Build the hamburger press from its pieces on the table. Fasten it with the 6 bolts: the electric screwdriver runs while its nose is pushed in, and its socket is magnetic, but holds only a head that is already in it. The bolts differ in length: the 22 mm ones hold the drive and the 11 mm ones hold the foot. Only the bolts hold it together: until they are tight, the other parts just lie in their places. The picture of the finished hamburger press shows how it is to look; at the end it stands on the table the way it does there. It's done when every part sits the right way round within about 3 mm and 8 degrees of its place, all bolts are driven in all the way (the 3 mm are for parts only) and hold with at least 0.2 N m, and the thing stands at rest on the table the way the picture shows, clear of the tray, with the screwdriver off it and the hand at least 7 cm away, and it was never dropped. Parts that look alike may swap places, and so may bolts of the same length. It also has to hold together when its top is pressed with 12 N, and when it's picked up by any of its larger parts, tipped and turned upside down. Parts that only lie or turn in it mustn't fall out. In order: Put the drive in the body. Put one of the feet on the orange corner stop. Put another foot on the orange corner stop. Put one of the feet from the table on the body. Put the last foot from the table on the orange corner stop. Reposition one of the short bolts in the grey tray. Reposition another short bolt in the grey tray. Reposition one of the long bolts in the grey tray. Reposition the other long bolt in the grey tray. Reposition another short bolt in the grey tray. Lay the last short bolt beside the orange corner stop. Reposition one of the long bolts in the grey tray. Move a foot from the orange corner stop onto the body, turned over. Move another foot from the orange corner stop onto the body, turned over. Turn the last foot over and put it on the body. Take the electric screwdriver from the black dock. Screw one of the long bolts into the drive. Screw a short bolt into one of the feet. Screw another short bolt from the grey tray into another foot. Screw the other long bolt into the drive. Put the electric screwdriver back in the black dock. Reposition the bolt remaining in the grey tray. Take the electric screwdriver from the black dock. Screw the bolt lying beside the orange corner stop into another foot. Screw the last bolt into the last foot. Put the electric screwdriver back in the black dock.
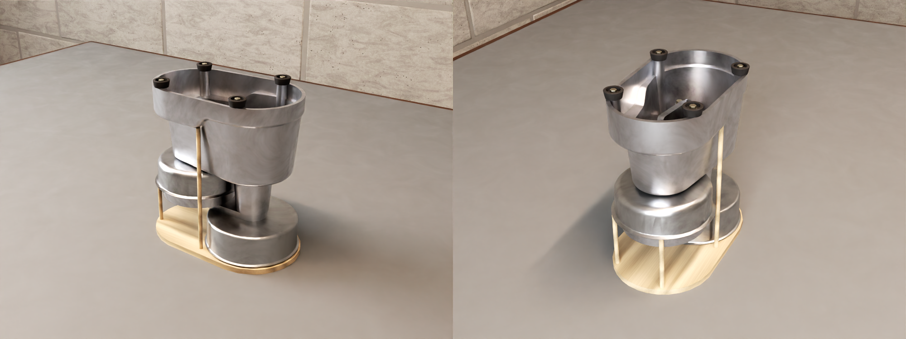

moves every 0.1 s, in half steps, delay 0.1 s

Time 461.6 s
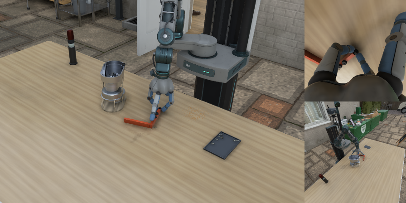C533 R514720575497600494595501468015t500484657i622500640m500517657r381500642e522596618

R502484508
hold
hold
hold
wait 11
R500494500503510497500
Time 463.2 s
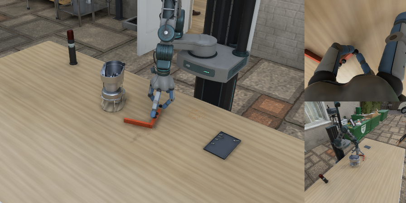C533 R514717576497600494595501468015t500484657i622500640m500517657r381500642e523594621

R500488498507526496500
R500488498507548496500
R500492500505566497500
R500496500503582497500
R500498500502592500500e498502502
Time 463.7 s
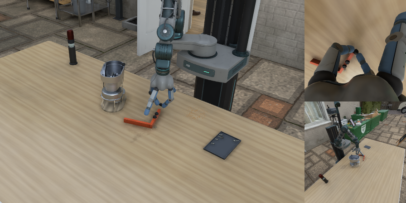C533 R514715576499600499580501440015t500484657i622500640m500517657r381500642e523593620

R500500500500594500500
R500500502500594500500
R500502500500596498500
R500500500500596500500
R498498502500594500500
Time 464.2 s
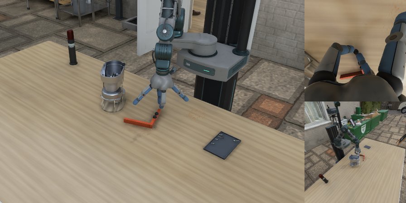C533 R515715576500600501506501400015t500484657i622500640m500517657r381500642e522594620

R500498500500594500500
R500500500500594500500
R500500500500596500500e501502504
R500500500500596500500
R500500500500594500500
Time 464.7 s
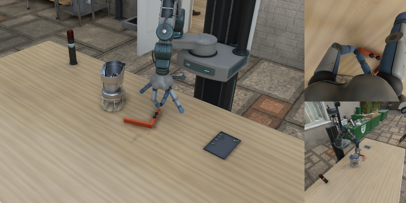C533 R515715577500600501427501431015t500484657i622500640m500517657r381500642e522593620

R500500500500592500500
R498502500500590500500
R498506500498578500500
R500508500496562501500
R502512498494546501500
